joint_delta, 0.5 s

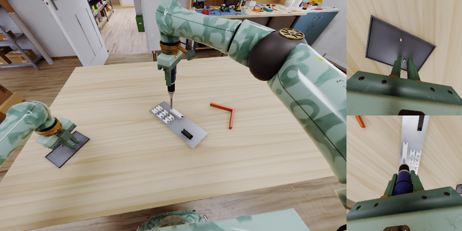R joints 107 6 -91 53 132 -113 28, 622 -53 206, 1 0 -100, -83 55 -1, 33. L joints 36 52 -25 98 99 -121 -50, 475 399 15, 0 0 -100, 92 -40 0, 16. Torso joints 251. Base. Camera 179 -9 519, 62 -8 -78, -12 -99 0

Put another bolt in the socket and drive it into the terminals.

R501500500501501499501490 L498503493520504498521495 B500500500
